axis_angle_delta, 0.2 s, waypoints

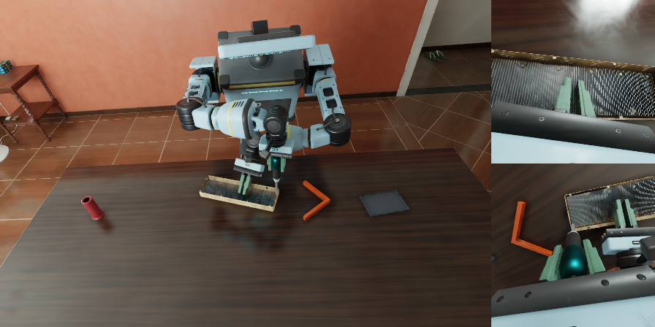R 520 33 163, 1 0 -100, -27 -96 0, 34. L 509 -101 29, 65 -31 -70, -44 -90 0, 9. Base. Camera 1240 -22 887, -72 -5 -69, 0 100 -8

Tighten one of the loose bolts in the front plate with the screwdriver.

right position: 0.1 0.0 -0.6; rotation: 0.50 -0.29 -0.82 0.3; gripper: 2.0
left position: 0.0 0.1 -0.6; rotation: 0.47 0.88 0.07 0.7; gripper: 1.0
